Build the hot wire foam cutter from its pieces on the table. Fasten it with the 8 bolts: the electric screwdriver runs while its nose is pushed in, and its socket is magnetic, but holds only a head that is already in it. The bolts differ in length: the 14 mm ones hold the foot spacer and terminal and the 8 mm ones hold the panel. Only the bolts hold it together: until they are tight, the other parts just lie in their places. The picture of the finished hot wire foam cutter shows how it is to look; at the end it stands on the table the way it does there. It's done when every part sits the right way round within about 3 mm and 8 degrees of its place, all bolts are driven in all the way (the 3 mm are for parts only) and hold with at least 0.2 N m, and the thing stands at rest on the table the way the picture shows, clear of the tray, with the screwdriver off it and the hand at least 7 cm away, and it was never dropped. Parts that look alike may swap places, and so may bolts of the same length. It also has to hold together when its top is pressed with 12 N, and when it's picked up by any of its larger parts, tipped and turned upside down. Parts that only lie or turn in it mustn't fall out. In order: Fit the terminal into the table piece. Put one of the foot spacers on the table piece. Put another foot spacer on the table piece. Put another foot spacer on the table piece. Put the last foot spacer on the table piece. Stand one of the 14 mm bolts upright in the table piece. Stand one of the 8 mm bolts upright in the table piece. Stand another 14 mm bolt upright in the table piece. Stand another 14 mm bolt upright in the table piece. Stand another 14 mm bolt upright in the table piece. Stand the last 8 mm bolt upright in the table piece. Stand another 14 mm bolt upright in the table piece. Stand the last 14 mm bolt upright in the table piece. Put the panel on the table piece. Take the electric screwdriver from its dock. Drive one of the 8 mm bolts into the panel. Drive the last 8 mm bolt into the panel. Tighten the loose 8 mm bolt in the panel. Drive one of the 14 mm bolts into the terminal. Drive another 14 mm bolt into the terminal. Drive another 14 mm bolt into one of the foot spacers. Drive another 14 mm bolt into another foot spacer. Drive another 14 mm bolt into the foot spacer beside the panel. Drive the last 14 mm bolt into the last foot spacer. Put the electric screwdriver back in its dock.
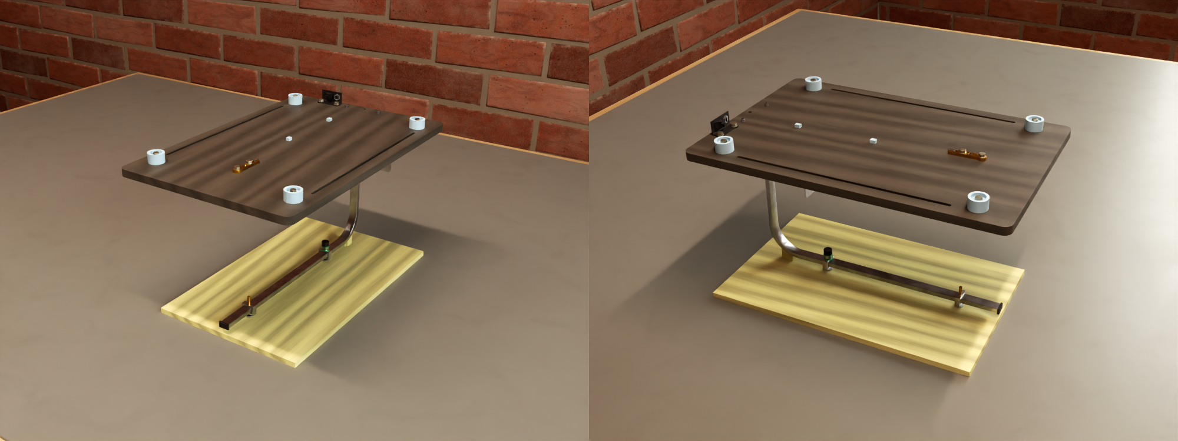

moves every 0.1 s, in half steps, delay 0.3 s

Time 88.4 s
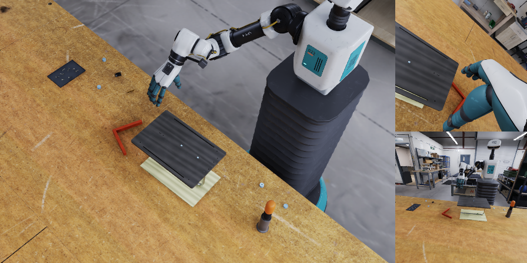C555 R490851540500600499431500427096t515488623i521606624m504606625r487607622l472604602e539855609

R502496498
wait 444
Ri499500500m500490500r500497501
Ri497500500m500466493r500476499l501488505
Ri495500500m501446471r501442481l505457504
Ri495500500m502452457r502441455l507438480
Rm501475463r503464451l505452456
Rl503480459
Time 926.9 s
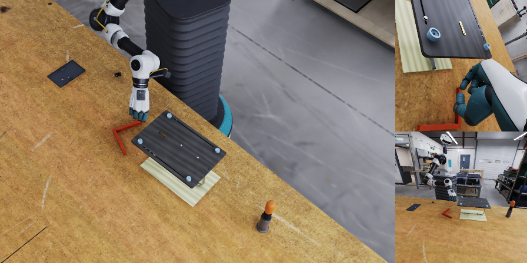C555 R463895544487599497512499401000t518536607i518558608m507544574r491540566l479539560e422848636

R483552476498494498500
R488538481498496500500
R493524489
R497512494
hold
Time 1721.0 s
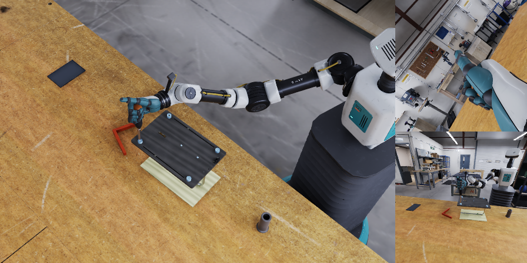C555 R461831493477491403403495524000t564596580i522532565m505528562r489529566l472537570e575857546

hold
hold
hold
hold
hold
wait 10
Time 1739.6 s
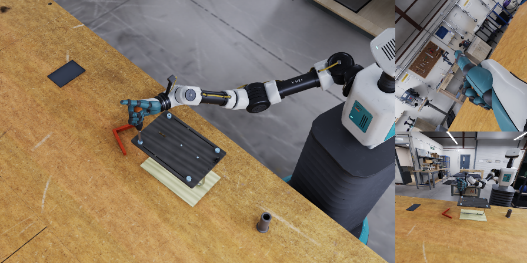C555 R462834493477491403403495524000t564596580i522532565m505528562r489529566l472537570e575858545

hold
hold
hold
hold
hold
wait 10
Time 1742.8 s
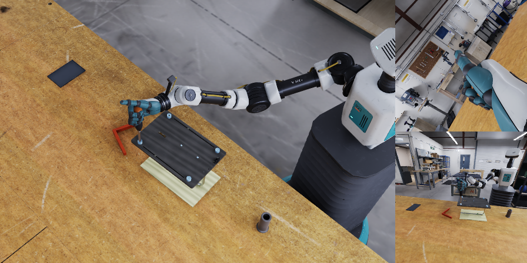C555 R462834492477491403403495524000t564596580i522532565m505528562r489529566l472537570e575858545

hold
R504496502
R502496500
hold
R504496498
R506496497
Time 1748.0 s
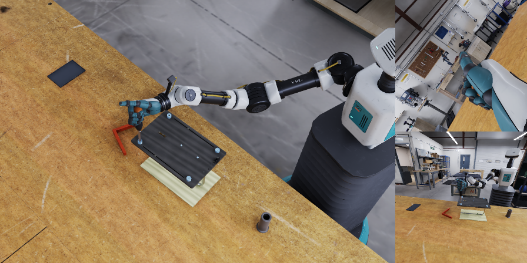C555 R462834492477491403403495524000t554600578i522532565m505528562r489529566l472537570e575858545

R506496497
hold
R508496499
hold
R506496501
R504494502
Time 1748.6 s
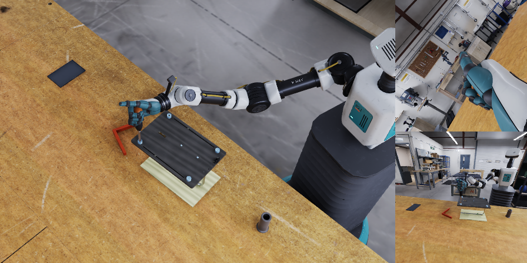C555 R462834492477491403403495524000t554600578i522532565m505528562r489529566l472537570e575858545

R502494502
R502494500
R502494498
R504494496
R506494495
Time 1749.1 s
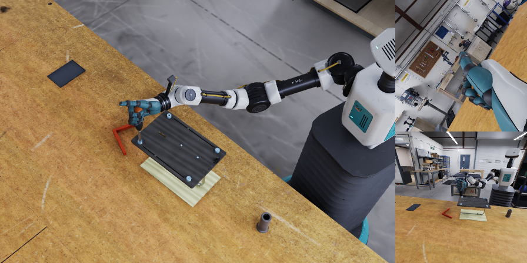C555 R462834492477491403403495524000t554600578i522532565m505528562r489529566l472537570e575858545

R508494497
R510494499
hold
hold
R506496499
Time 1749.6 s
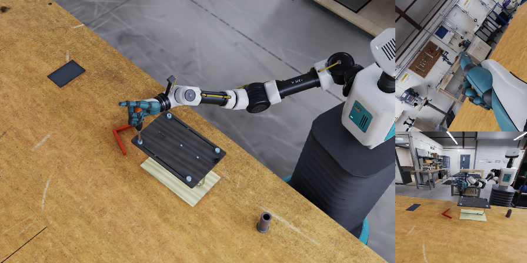C555 R462834492477491403403495524000t554600578i522532565m505528562r489529566l472537570e575858545

hold
hold
hold
hold
hold
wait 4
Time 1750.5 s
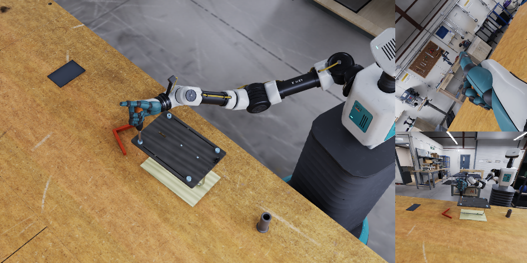C555 R462834492477491403403495524000t554600578i522532565m505528562r489529566l472537570e576858545

hold
hold
hold
hold
hold
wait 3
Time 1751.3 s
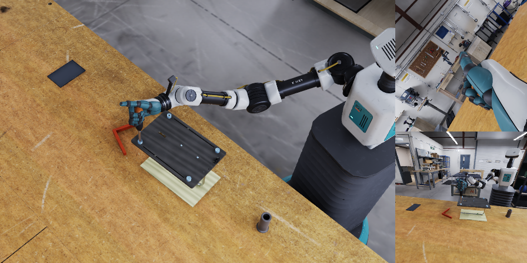C555 R462834492477491403403495524000t554600578i522532565m505528562r489529566l472537570e576858545

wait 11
R502498500
R502500498
R502502498
hold
R504504498
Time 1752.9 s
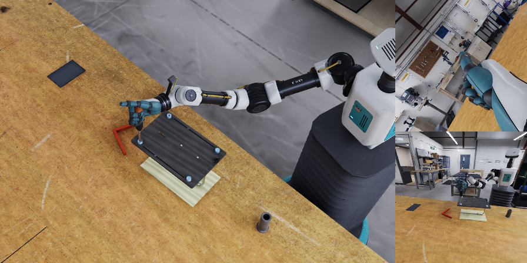C555 R462834492477491403403495524000t554600578i522532565m505528562r489529566l472537570e576858545

R504504498
R504504498
hold
R504504498
hold
R504506498
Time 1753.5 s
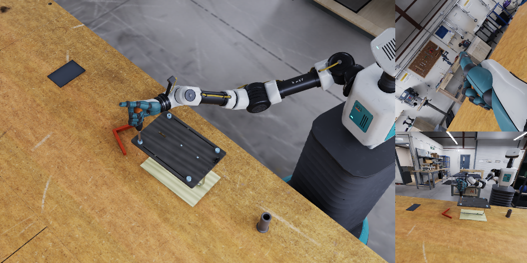C555 R462834492477492403403495524000t554600578i522532565m505528562r489529566l472537570e575857545

hold
hold
hold
hold
R506504499
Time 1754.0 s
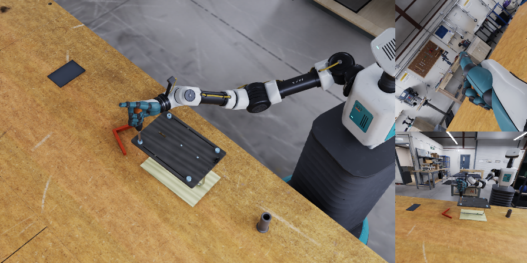C555 R462835492477492403403495524000t554600578i522532565m505528562r489529566l472537570e575857545

hold
R506506499
hold
hold
hold
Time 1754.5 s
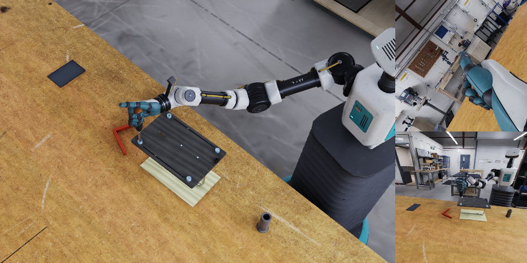C555 R462835492477492403403495524000t554600578i522532565m505528562r489529566l472537570e575857545

hold
hold
hold
hold
hold
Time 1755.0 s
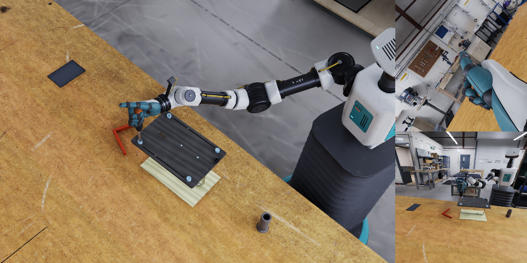C555 R462835492477492403403495524000t554600578i522532565m505528562r489529566l472537570e575858545

hold
hold
R504504500
R504506500
hold
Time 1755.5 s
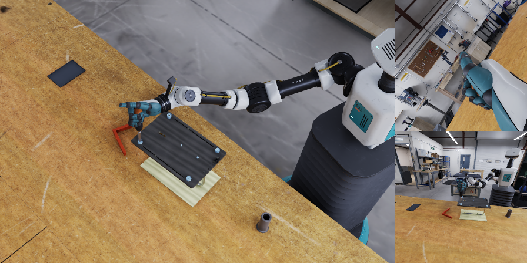C555 R462835492477492403403495524000t554600578i522532565m505528562r489529566l472537570e575858545

hold
hold
hold
hold
R504506498
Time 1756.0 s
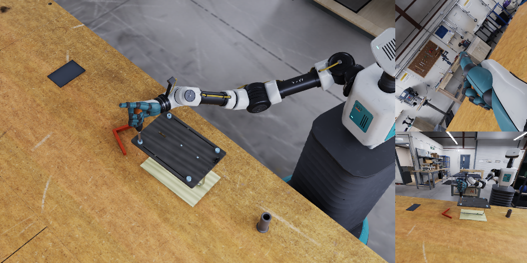C555 R462836492477492403403495524000t554600578i522532565m505528562r489529566l472537570e575858545

hold
hold
R506504499
hold
hold
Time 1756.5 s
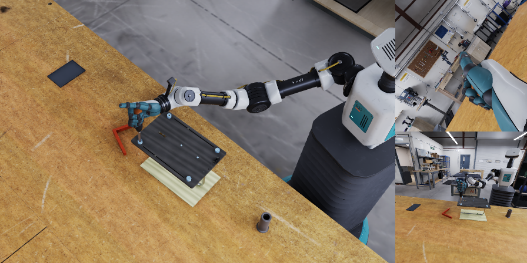C555 R461836492477492403403495524000t554600578i522532565m505528562r489529566l472537570e575857545

hold
hold
R504506500
hold
hold
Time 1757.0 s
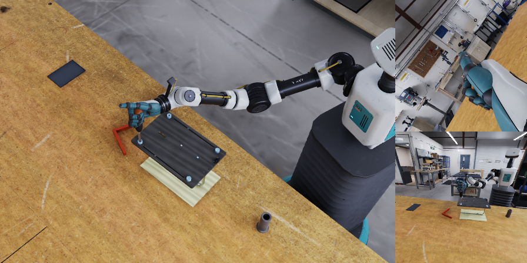C555 R462836492477492403403495524000t554600578i522532565m505528562r489529566l472537570e575858545

hold
hold
Rt501499500
Rt504498501l500500498
R506506497t506497501
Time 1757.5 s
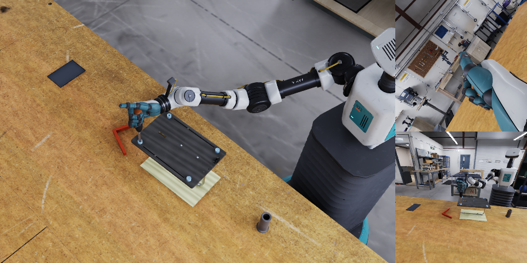C555 R461836492477492403403495524000t554600578i522531565m505528562r489529565l472537570e575858545

hold
hold
Rt501500500
Rt498501500
Rt496502499
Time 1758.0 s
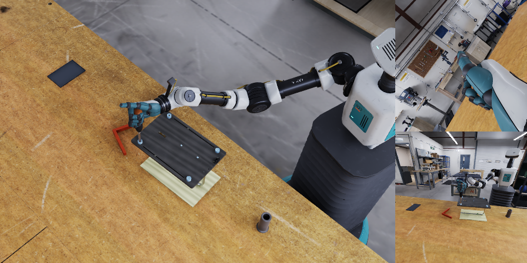C555 R462836492477492403403495524000t560598579i522532565m505528562r489529565l472537570e575858545

Rt496502499
hold
hold
hold
hold
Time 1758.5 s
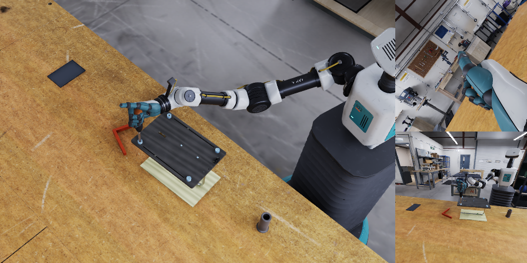C555 R462836492477492403403495524000t557599578i522532565m505528562r489529565l472537570e575858545

hold
hold
hold
hold
hold
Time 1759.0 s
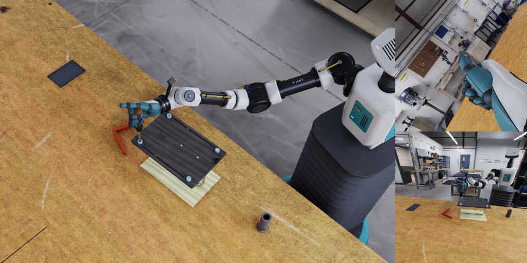C555 R462836492477492403403495524000t557599578i522532565m505528562r489529565l472537570e575858545

R504504500
R506498499
R506494501498498500500
R508494501498496500500
R508494503
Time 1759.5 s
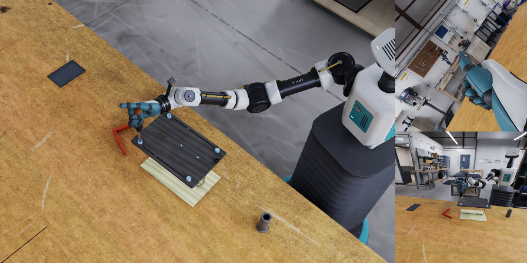C555 R462836492477492403403495524000t557599578i522532565m505528562r489529565l472537570e575858545

R506496501498498500500
hold
R506496499
hold
hold
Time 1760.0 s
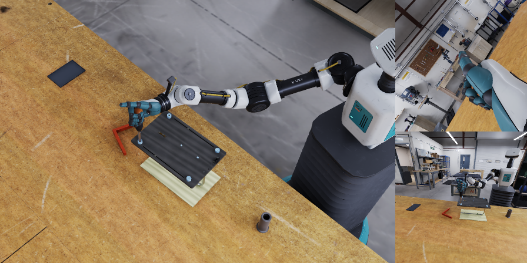C555 R462835492479492403403495522000t557599578i522531565m505528562r489529565l472537570e575858546

R504496500
hold
hold
R502494502
hold
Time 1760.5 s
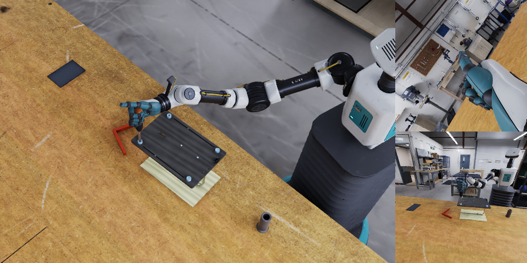C555 R462835492479491403403495522000t557599578i522531565m505528562r489529565l472537570e575858546

R504494504
R506492503
hold
R504490502
hold
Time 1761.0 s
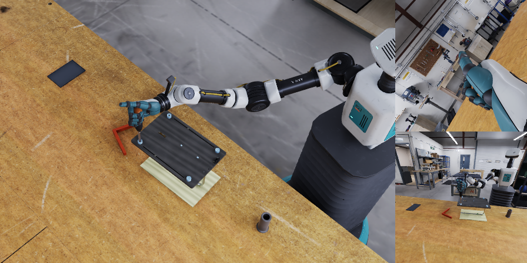C555 R462835492479491403402495522000t557599578i522531565m505528562r489529565l472537570e575857546

R506490501
hold
R506488499
R506488499
R506488499
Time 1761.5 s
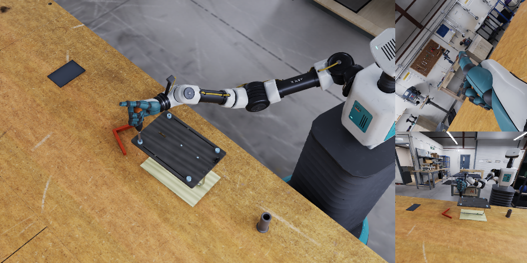C555 R462835493479490403403496522000t557599578i522531565m505528562r489529565l472537570e575858546

R506492499
hold
hold
hold
R506494499
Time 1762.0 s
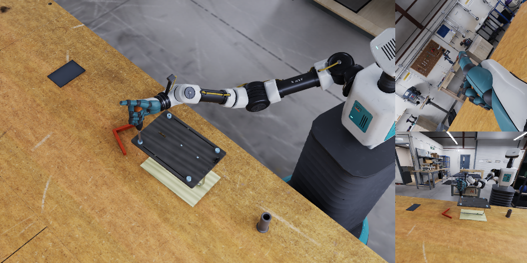C555 R462834493479491403403495522000t556599578i522531565m505528562r489529565l472537570e575858546

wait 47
R504490500
R504486500
R504482500
R506482499
R521476504500498500500
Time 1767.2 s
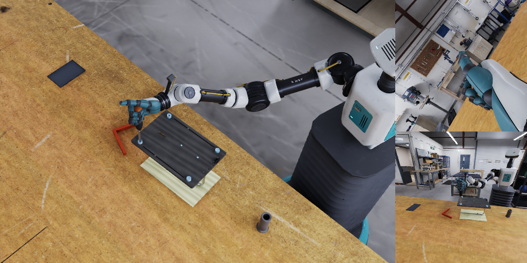C555 R462834493479491403403495522000t556599578i522531565m505528562r489529565l472537570e575858546

R539468510498498502500
R564468519494496505500
R585472527493492507500
R598482532495486507500
R600486534497480506500
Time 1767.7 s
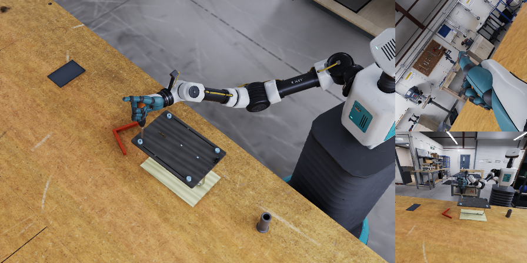C555 R466829494480489403402495521000t556599578i522532565m505528562r489529565l472537570e576860548

R600494532499474506500
R598498532503470506500
R593502528504470504500
R585504525506468499500
R577508520508468497500t499500500
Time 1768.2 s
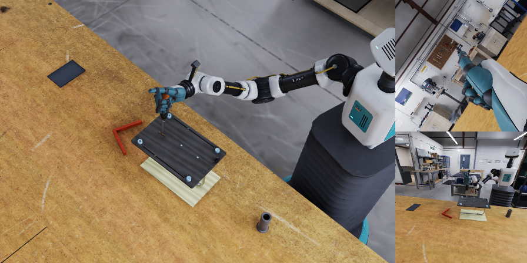C555 R490826502495485401401491507000t556599578i522532565m505528562r489529565l472537570e585873568

R568508519510470495500t498501500
R558510514508476495500
R543512511508480497500
R529514509506486497500
R519510506504490498500
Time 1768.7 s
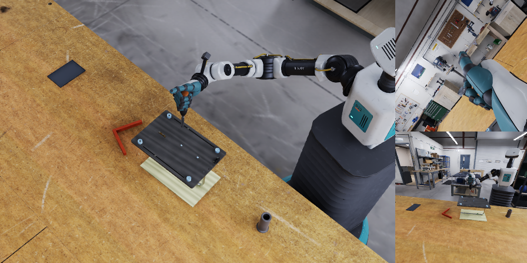C555 R510829508518489402402494482000t555600578i522532565m505528562r489529565l472537570e591867594

R512510503
R510508501
R506504501
R504500500502498502500
hold
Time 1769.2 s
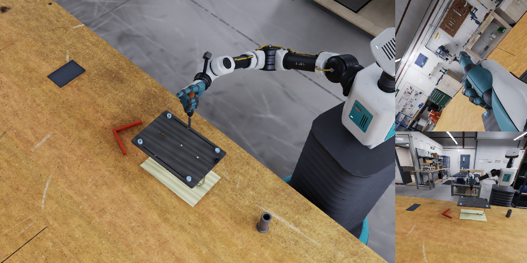C555 R516833510527491404404496473000t555600578i522532565m505528562r489529565l472537570e593862602

hold
R504494500
hold
hold
hold
